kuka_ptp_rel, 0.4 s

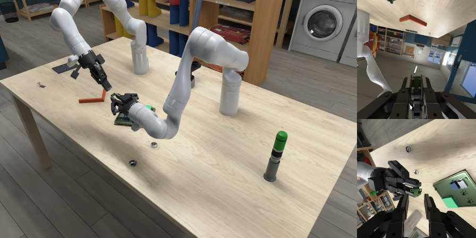R joints 6 38 -15 81 -37 60 -10, 544 9 246, -9 66 -75, -22 -75 -63, 29. L joints -13 61 -14 90 -70 83 -44, 541 66 200, -13 -99 -8, 97 -11 -20, 16. Camera 1103 898 831, -60 -52 -61, -66 75 0

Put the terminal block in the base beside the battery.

R: PTP_REL {A1 0.06, A2 0.06, A3 -0.03, A4 0.12, A5 -0.04, A6 -0.20, A7 0.07}
L: PTP_REL {A1 0.10, A2 0.07, A3 -0.23, A4 0.31, A5 -0.50, A6 -0.22, A7 0.00}
L: GRIP(0.0)
